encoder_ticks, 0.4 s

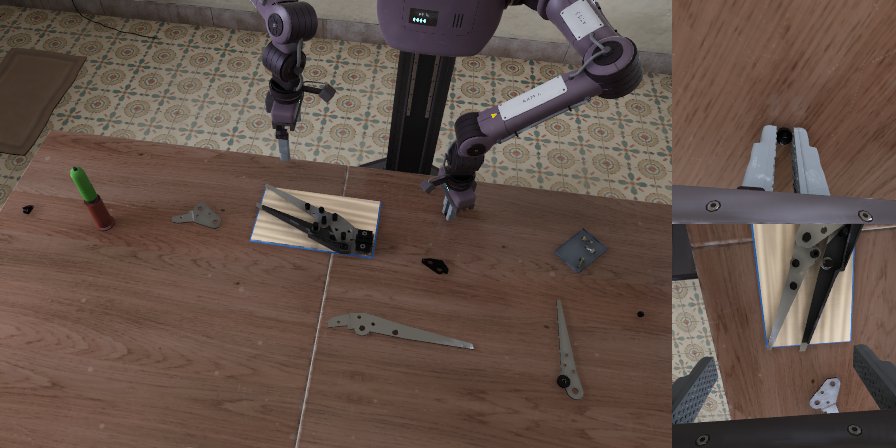R joints 137 58 -134 117 -78 20 52, 424 -294 254, -1 1 -100, 100 0 -1, 110. L joints 94 23 -127 104 -55 -5 -74, 404 96 24, 1 0 -100, -89 -46 -1, 12. Torso joints 726. Base. Camera 1292 -69 1170, -57 -8 -81, -15 99 1
3612,2709,525,3376,1161,2276,2636,110,3116,2309,608,3236,1423,1989,1207,12,726,0,0,2048

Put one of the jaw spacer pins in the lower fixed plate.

3612,2709,525,3376,1161,2276,2636,110,3158,2328,632,3277,1388,2014,1227,0,726,0,0,2048
